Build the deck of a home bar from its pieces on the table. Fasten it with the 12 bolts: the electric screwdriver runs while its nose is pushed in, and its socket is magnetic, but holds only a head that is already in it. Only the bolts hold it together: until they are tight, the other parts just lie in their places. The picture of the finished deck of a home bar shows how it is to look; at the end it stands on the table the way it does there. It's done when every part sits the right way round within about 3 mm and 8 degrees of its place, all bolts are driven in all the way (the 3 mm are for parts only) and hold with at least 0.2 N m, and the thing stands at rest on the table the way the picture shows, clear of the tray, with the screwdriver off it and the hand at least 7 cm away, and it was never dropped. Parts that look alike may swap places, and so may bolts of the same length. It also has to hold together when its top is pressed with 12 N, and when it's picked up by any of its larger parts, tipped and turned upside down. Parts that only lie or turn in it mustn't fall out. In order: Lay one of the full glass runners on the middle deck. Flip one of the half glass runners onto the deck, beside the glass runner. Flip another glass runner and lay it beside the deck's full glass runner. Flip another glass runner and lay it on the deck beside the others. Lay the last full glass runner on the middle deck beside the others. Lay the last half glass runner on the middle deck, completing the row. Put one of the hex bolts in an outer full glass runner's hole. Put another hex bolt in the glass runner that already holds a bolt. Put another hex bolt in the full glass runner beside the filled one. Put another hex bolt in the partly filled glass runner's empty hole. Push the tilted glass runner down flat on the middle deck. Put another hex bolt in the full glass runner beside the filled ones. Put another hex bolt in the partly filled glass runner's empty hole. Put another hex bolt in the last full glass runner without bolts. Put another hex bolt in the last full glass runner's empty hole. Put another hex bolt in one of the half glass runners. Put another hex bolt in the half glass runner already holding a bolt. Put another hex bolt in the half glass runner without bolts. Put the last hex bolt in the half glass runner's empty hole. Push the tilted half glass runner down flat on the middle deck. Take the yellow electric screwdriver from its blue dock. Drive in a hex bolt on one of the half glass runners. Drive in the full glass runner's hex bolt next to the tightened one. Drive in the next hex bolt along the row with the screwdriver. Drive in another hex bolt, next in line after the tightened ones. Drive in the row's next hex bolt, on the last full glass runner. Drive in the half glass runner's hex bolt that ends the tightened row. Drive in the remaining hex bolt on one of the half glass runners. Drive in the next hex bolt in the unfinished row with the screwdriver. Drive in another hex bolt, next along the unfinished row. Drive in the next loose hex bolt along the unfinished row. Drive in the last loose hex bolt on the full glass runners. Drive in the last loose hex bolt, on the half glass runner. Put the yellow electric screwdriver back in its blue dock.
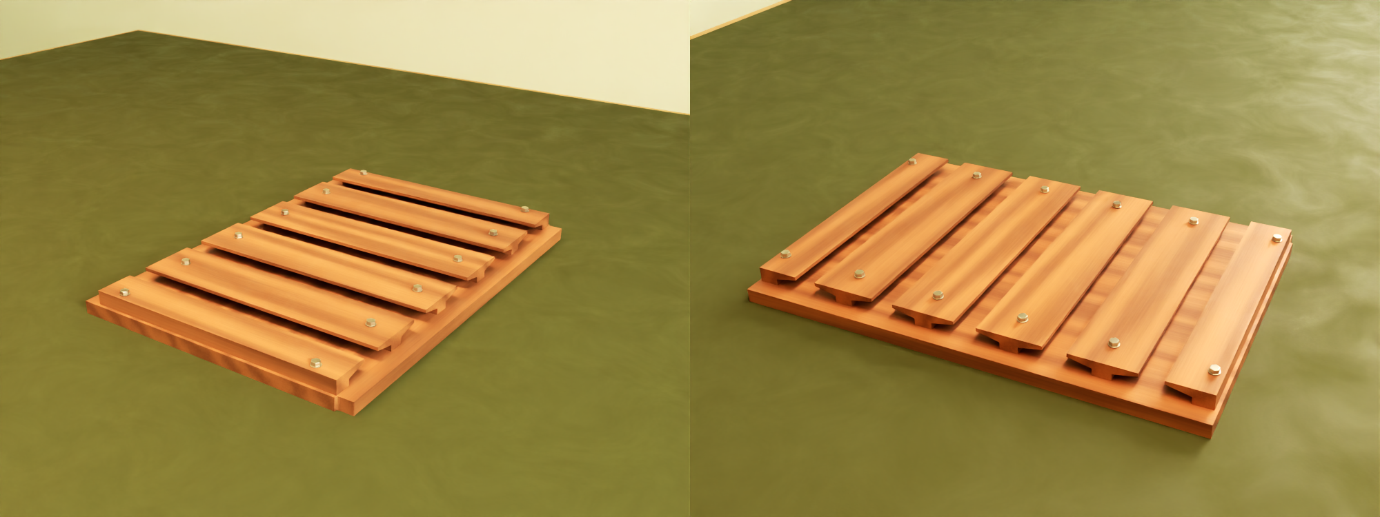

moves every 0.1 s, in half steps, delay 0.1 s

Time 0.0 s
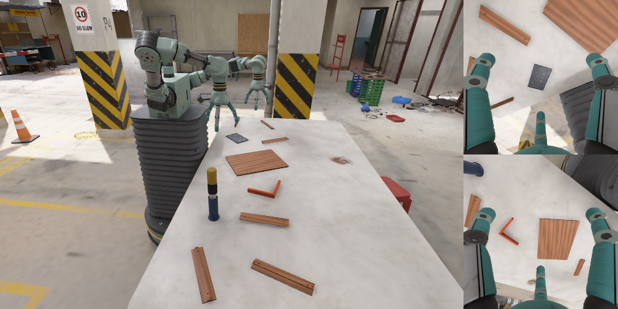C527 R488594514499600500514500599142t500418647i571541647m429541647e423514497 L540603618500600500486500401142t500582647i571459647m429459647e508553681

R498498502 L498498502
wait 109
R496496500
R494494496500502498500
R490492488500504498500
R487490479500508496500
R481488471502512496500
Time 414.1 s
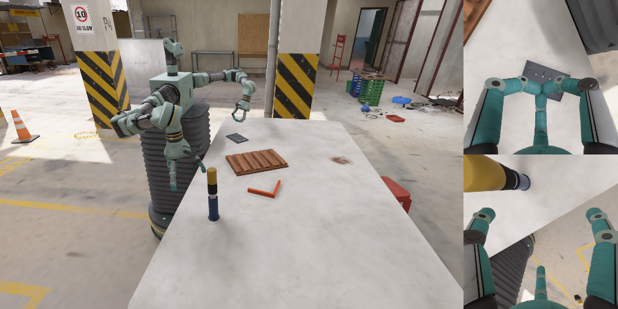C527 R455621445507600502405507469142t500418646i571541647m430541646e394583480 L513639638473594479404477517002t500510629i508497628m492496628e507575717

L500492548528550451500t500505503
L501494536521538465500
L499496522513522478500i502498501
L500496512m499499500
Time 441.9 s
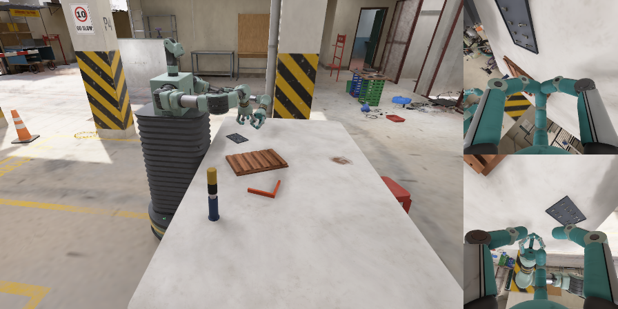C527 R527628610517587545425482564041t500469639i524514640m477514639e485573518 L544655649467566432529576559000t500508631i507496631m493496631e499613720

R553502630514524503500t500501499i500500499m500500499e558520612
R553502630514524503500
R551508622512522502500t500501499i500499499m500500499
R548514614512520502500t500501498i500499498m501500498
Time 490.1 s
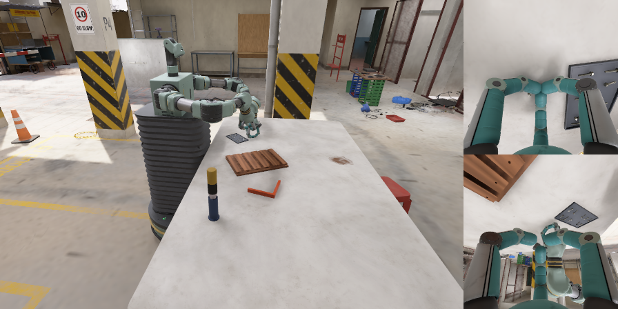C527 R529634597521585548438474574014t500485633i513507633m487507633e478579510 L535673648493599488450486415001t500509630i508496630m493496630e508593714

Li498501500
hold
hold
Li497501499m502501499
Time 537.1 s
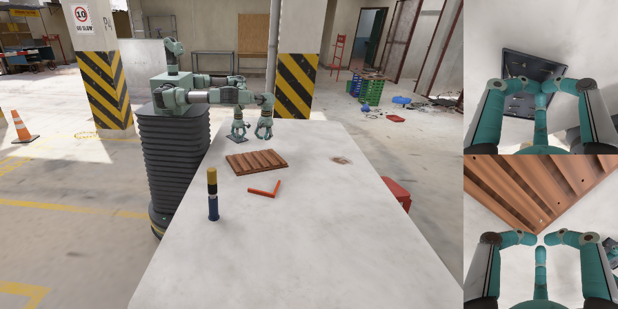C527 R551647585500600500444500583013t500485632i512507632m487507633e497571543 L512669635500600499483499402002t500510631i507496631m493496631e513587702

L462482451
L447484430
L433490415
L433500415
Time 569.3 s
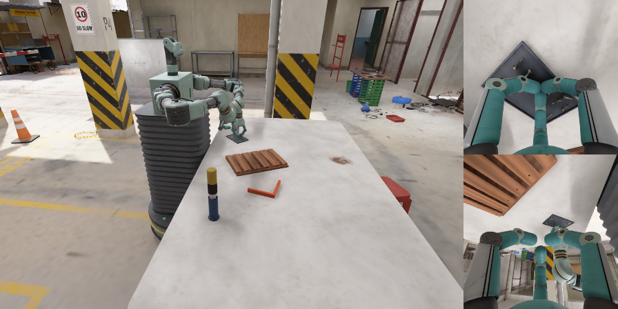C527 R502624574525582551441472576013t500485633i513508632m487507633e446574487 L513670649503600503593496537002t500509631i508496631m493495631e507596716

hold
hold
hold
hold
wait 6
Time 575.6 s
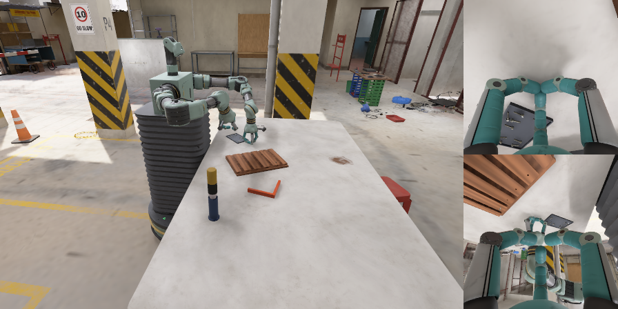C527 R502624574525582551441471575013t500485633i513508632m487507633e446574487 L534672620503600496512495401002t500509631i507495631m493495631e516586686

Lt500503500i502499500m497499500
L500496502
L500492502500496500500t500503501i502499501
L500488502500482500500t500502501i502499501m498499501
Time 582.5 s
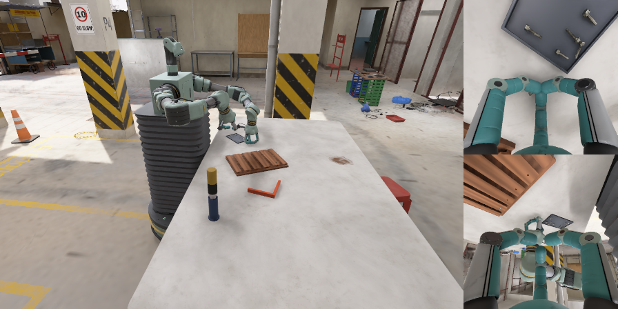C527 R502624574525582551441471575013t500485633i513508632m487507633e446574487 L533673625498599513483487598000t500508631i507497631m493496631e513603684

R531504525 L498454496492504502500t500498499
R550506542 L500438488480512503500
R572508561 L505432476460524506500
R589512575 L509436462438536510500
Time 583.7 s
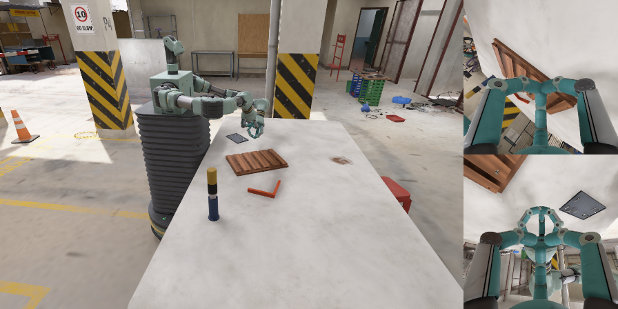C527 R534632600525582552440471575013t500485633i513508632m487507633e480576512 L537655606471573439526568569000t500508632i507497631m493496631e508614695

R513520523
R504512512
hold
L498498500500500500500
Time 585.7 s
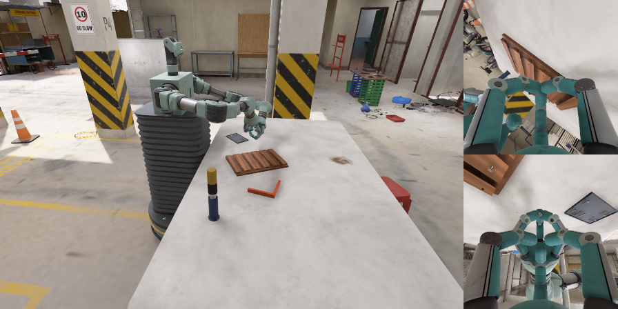C527 R537640603525582552440471575013t500485633i513508632m487507633e483582515 L538654604467565432529576559000t500508632i507497631m493496631e507617694

R500548500
R504538508
R504528512
R502520510
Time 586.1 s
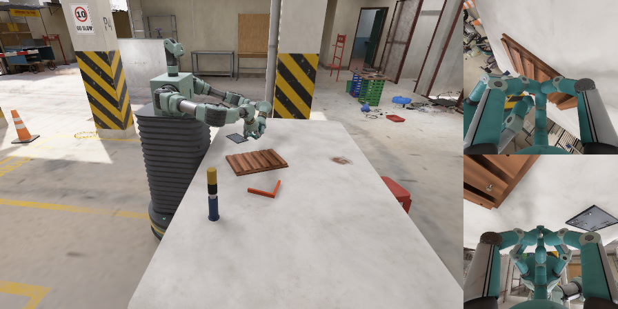C527 R537648602525582552440471575013t500485633i513508632m487507633e482586515 L538654604467565432529576559000t500508632i507497631m493496631e507618694

R500512508
R498506504
hold
L496496500
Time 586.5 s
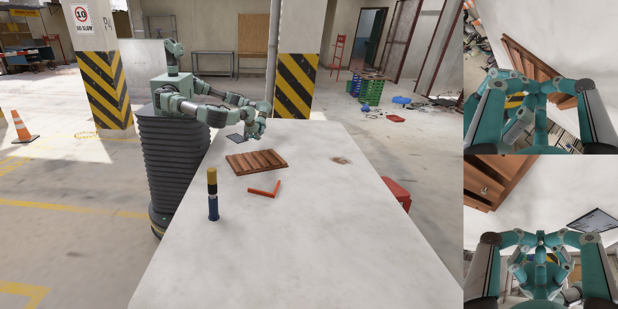C527 R537651603525582552440471575013t500485633i513508632m487507633e483588516 L538654604467565432529576559000t500508632i507497631m493496631e507618694

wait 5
Rt500499500
hold
R498498502
hold
hold
hold
hold
Rt500501500
Ri500500501
hold
Rt500503500i498499500m502499500
Rt500502499i498499498m502499498
Rt500504497i494497496m506497496
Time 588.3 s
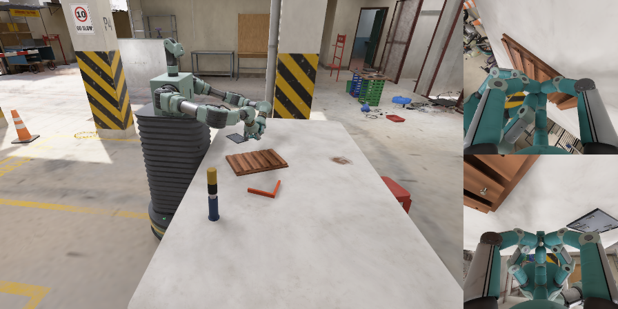C527 R537651603525582552440471575012t500486633i513507633m488507633e483588516 L538654604467565432529576559000t500508632i507497631m493497631e507618694

Rt500506496i492495494m509495494
Ri493496496m507496496
R498498502t500503499
hold
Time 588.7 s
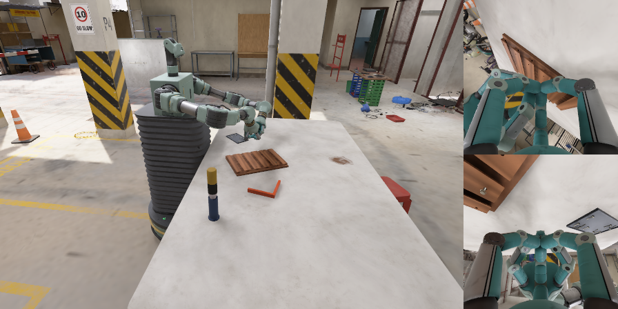C527 R537651603525582552440471575001t500490630i508503629m493504629e483588516 L538654604467565432529576559000t500508632i507497631m493497631e507618694

Rt500501501i498500500m502499500
Rt500500501i499501501m501499500
hold
Rt500501500i498500500m502499499
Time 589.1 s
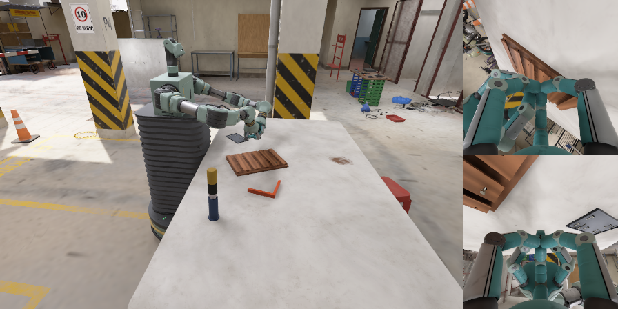C527 R537651603525582552440471575001t500490631i507504630m493504630e483588516 L538654604467565432529576559000t500508632i507497631m493497631e507618694

hold
Ri498499499
Rm503498499
hold
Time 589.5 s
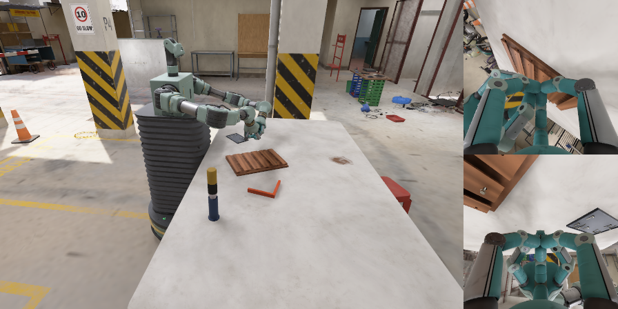C527 R537651603525582552440471575001t500491631i507504630m493504630e483588516 L538654604467565432529576559000t500508632i507497631m493497631e507618694

hold
Ri497499499
hold
hold
Rm503499498
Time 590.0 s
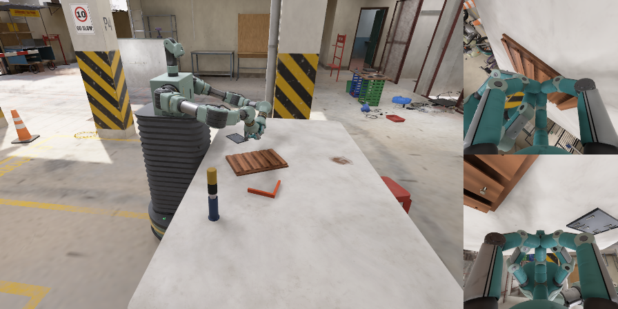C527 R537651603525582552440471575001t500491631i507503630m493504631e483588516 L538654604467565432529576559000t500508632i507497631m493497631e507618694

hold
hold
hold
Rt500501500
hold
hold
hold
hold
Rm504498497
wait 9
Lt500499499i499501499m502501499
Rt500500501 Lt500501500i501500500m499500500
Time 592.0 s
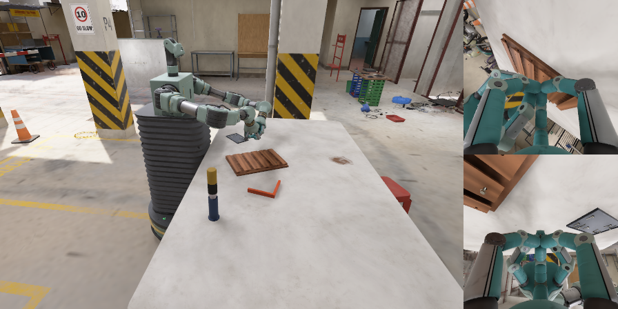C527 R537651603525582552440471575001t500491631i507503630m493504631e483588516 L538654604467565432529576559000t500508632i507497631m493497631e507618694

Lt500502500i502499500m498499500
Lt500502500
hold
Rt500502500
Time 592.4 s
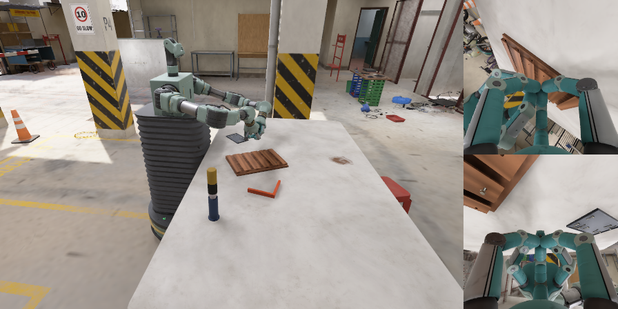C527 R537651603525582551440471575001t500490632i507503631m493504631e483588516 L538654603467565432529576559004t500511632i509496631m491497631e507618694

L498498502m499498500
Ri496499498m505498497 L498500502m499498501
R498496500 L500502504t500502500i502499500m497497501
L500506506m497497501
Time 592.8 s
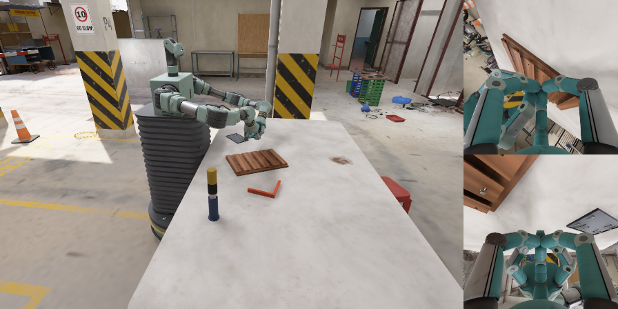C527 R537651603525582552440471575001t500491632i507503631m493504631e483588516 L538654604467565432529576559005t500511632i509496631m491496631e507618694

R498492498 L500508506m497497501
R496490496 L500508508i501499500m499499500
R494486494 L504504512t500501500i501499500
R492484492 L505498520i501499501m500500501
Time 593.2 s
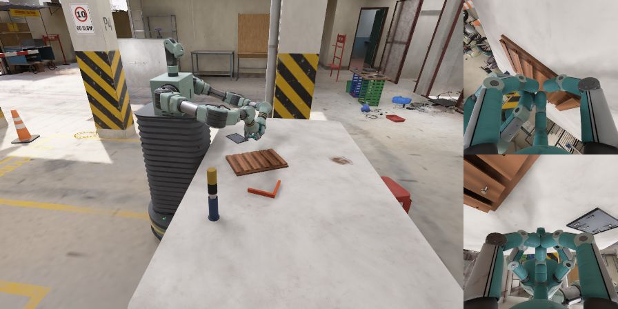C527 R537651603525582552440471575001t500491632i507503631m493504631e483588516 L538656604467565432529576559010t500513632i511495631m488493632e507618694

R494482492498500502500 L509490526i501499501
R494484492m504497496 L511484530
R496488490 L505484530502506496500t500500501
R499492482496500502500 L495490530506514490500
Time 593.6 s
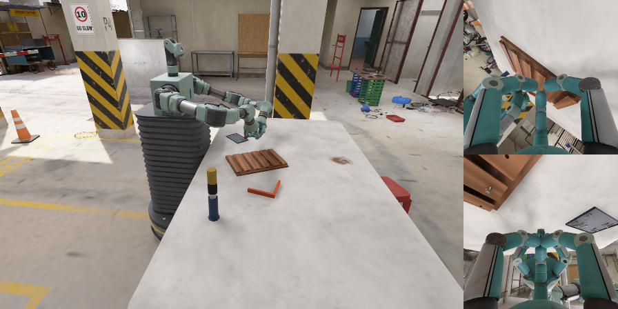C527 R537649601525582551440471575001t500491632i507503631m493504631e482587515 L540655608467565432529576559011t500514632i512494632m488493633e507617696

R501494474494500502500 L475496535515530479500
R505494464492500504500 L456502546523548465500
R508496454488502506500 L438506564532566451500
R510496446486500507500 L421510577538582439500
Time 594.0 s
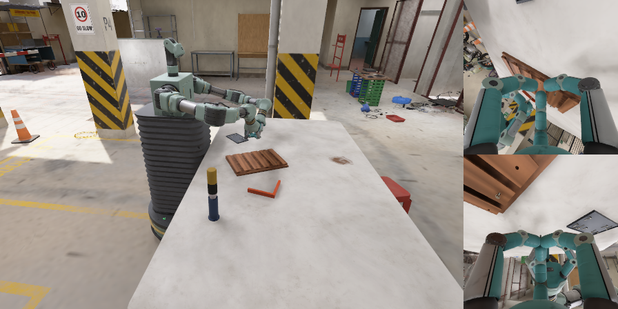C527 R537648597524584549441473576001t500491632i507503631m493504631e482585514 L536655614466574442547567558011t500514633i512494632m488493633e508613699

R512496436482500509500 L413510587545592434500
R515498427480500509500 L406510595547598430500
R517500419478500511500 L410514593545594434500
R517504413476500511500 L419520585540586439500
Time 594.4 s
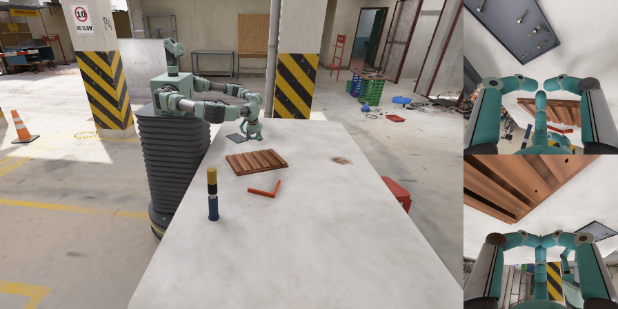C527 R539648587520589541442477578001t500491632i507503631m493504631e481582513 L524657628476594476587532537011t500514633i512494632m488493633e510602705

R519504411473500513500i496500498 L433528568532568451500
R519506409473500513500 L452534548523550465500
R521506409471500513500 L471538529515530479500
R520508407471500513500 L483540515
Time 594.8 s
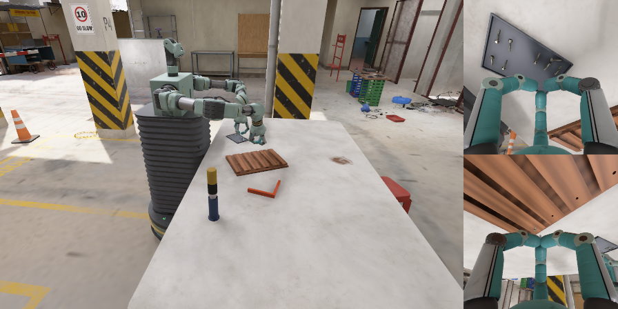C527 R542649573514595529443484581001t500491632i507503631m493504631e481578513 L515662638497600497600503506011t500514633i512494632m488493633e510595709

R522508407473500513500 L492536508504508496500
R522510407473500513500 L496528504
R521514413476500511500 L498516502
R519516421476500511500 L498508500
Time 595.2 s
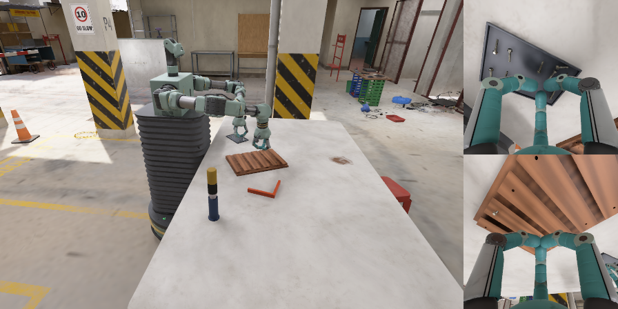C527 R546651559507599516444491582001t500491632i507503631m493504631e482575515 L514668640500600500600500501011t500514633i512494632m488493633e510596709

R517520431480500509500
R514524440482500507500
R510526450486500505500
R508526458488500506500m505497496
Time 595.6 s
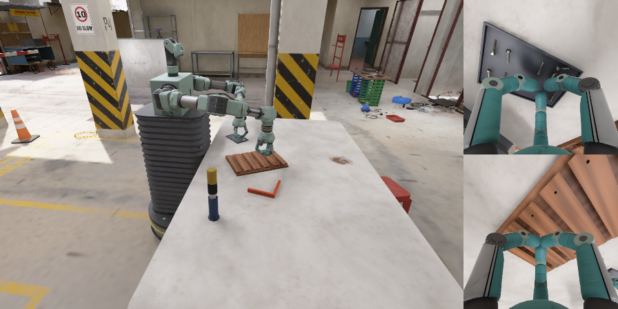C527 R549656547501600504444497583001t500491632i507503631m493504631e485575519 L514669640500600500600500501011t500514633i512494632m488493633e510597709

R505524470490500504500
R503524482
R500522490
R498516496
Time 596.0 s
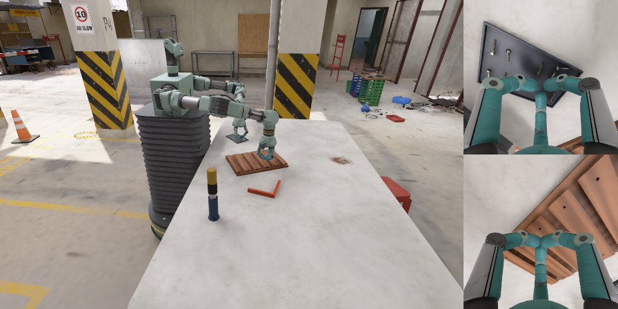C527 R550659543500600500444499583001t500491632i507503631m493504631e486577520 L514669640500600500600500501011t500514633i512494632m488493633e510597709

R498510500
hold
hold
hold
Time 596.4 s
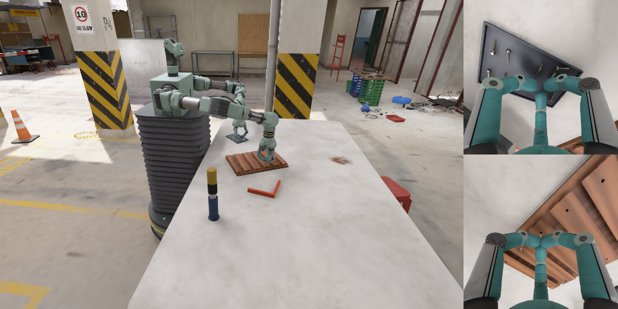C527 R550661542500600500444500583001t500491632i507503631m493504631e486579521 L514668640500600500600500501011t500514633i512494632m488493633e510597709

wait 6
R498502502
R498508504
R498512504
R498510504
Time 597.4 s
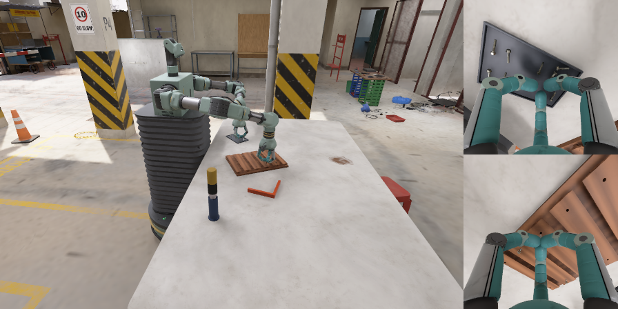C527 R550662543500600500444500583001t500491632i507503631m493504631e487579521 L514668640500600500600500501011t500514633i512494632m488493633e510597709

hold
hold
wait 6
R496500500
R496504500
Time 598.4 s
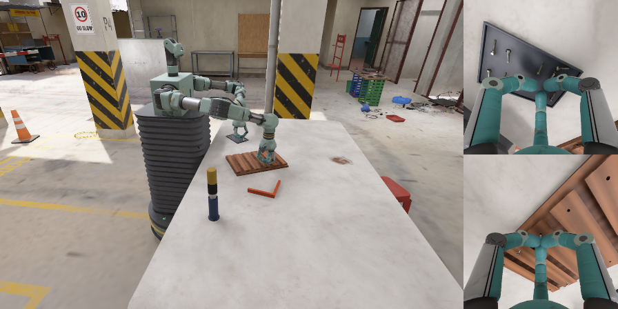C527 R550663543500600500444500583001t500491632i507503631m493504631e487580521 L514668640500600500600500501011t500514633i512494632m488493633e510597709

hold
hold
R498500502
hold
hold
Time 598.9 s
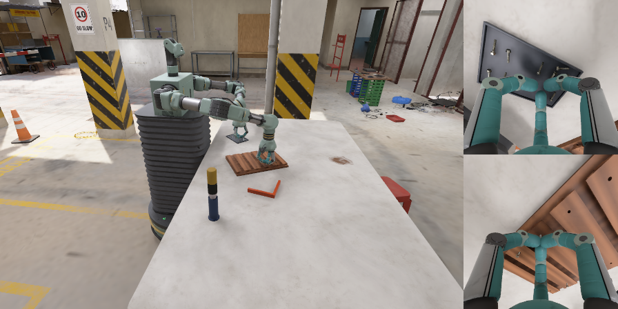C527 R550664543500600500444500583001t500491632i507503631m493504631e487581521 L514668640500600500600500501011t500514633i512494632m488493633e510597709

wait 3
Rt500501500i498500499m503498498
Rt500501500i499500500m501500500
Rt500499500i501500500m499500500
hold
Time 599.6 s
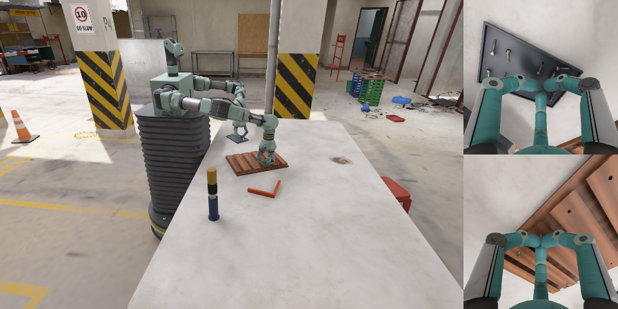C527 R550665543500600500444500583001t500491633i507504631m493504632e487581521 L514668640500600500600500501011t500514633i512494632m488493633e510597709

hold
Rt500499500i501501500m499501500
Rt500495500i504503500m496503500
Ri504503501m496503501
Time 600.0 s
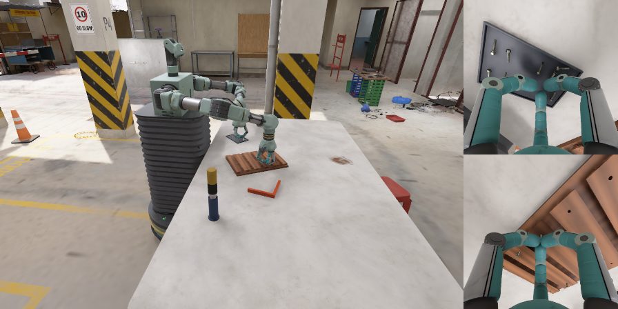C527 R550665543500600500444500583003t500489633i509504631m492505631e487581521 L514668640500600500600500501011t500514633i512494632m488493633e510597709

Rm496502501
Ri502502501
hold
hold
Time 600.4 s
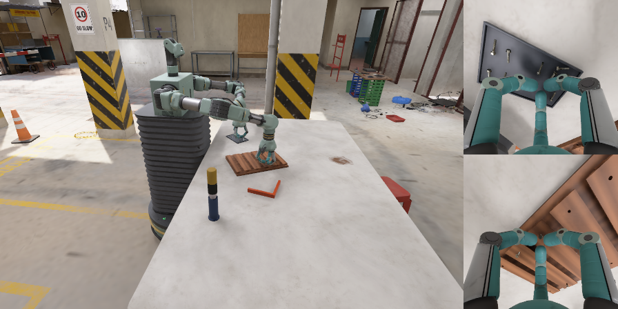C527 R550665543500600500444500583012t500485633i512507632m488507632e487581521 L514668640500600500600500501011t500514633i512494632m488493633e510597709

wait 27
R496486502 L502498508500498500500
R494474506 L503500516
R489454514504500498500 L507502524
R483438527510500494500 L505506526500498500500
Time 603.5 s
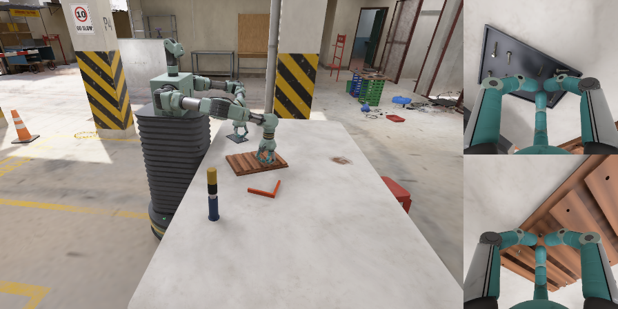C527 R550663543500600500444500583013t500485633i513507632m488507632e487580521 L514669641500600500600500501011t500514633i512494632m488493633e509597709

R470424547518500491500 L503510522
R459414567527500487500e464458455 L501514514
R451410582533500485500 L500514504
R446408592537500483500 L498512500
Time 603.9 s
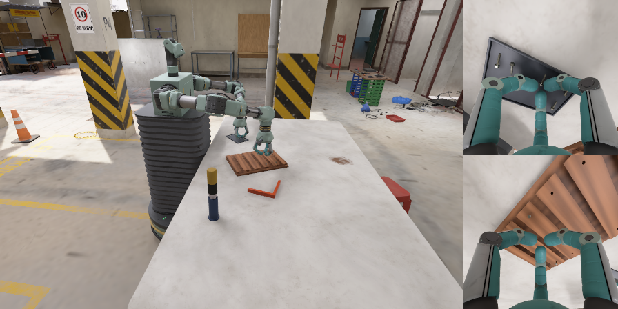C527 R546652551505599509444495583013t500485633i513507632m488507632e483574516 L515671644500600500600500502011t500514633i512494632m488493633e508598712

R444410598539500483500 L498510500
R444412600539500481500 Lt500498500i498501501m502501500
R442414600541500482500 L498504502500498500500t500498499i498501499m503501498
R442416600541500482500 L496502502500496500500t500496498i495502497m505503497
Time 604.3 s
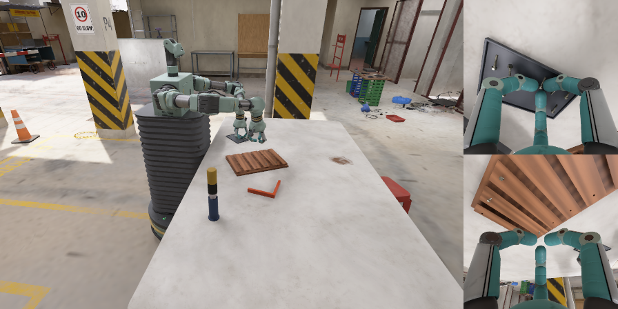C527 R538639566514595528443485581013t500485633i513507632m488507632e476570508 L515672644500600500600500502010t500513633i511494633m489494633e508599712

R446424592539500483500 Lt500496498i495503497m506503497
R453432582535500485500 L498500500500500500500i496502498m504502498
R464446565526500489500
R470460549520500491500 L500498500500500500500t500498499
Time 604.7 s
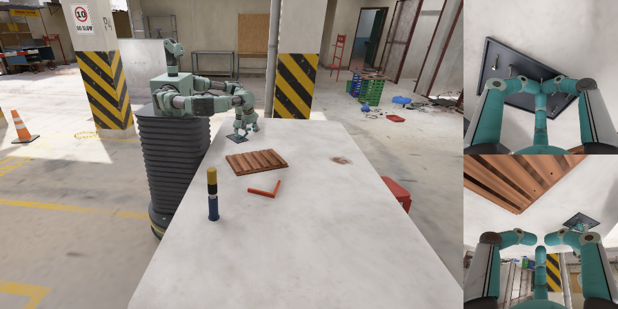C527 R531628580522586545442474577013t500485633i513507632m488507632e470571502 L515672644500600500600500503002t500509631i508496630m493496630e508600712

R481474529
L498498500500500500500i497502499m503502499
L498494500
R496496504 L498490502m503502498
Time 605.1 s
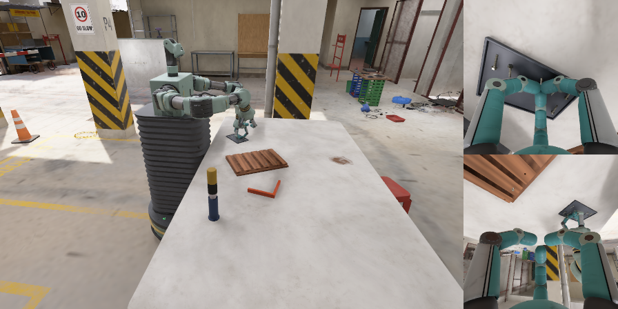C527 R528624585525582551441471576013t500485633i513507632m488507632e468572501 L515672644499600500600500503002t500509631i508496631m493496631e508599712

L498484502
L498480502t500498499
L498482502
hold
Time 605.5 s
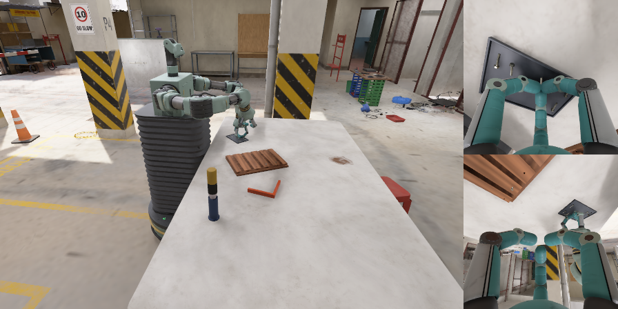C527 R528624585525582551441471575013t500485633i513507632m488507632e468572501 L515671644499600500600501503001t500509631i508496631m493496630e508598712

hold
hold
Lm502501499
hold
hold
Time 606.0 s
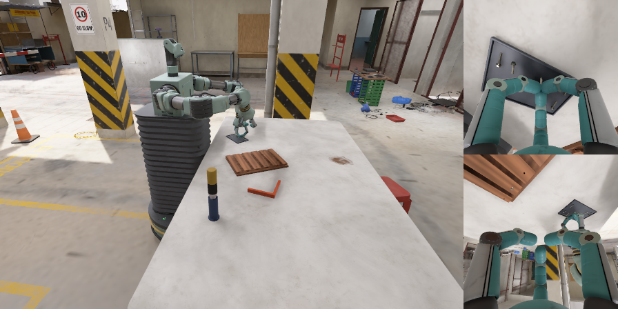C527 R528624585525582551441471575013t500485633i513507632m488507632e468572501 L515670644499600500600501503001t500509631i508496631m493496630e508598712

hold
Li497502497
hold
hold
hold
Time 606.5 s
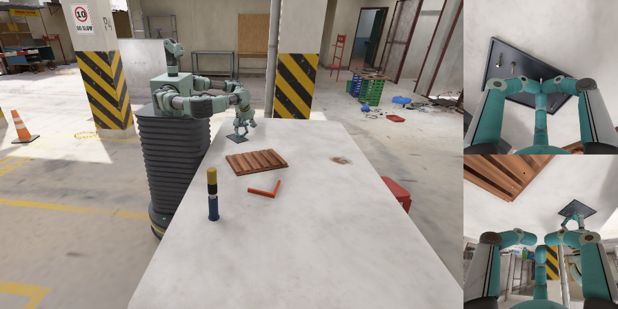C527 R528624585525582551441471575013t500485633i513507632m488507632e468572501 L515670644499600500600501503001t500509631i508496631m493496631e508598712

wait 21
Lm502500500
hold
hold
Lm502501499
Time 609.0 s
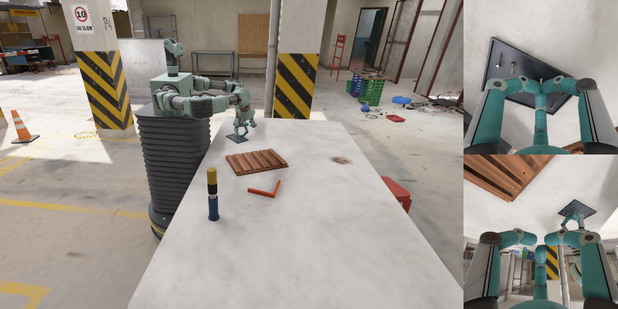C527 R528624585525582551441471575013t500485633i513507632m488507632e468572501 L515670644499600500600501503001t500509631i508496631m493496631e508598712

hold
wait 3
L500496500
L506492500
L518486501498498498500
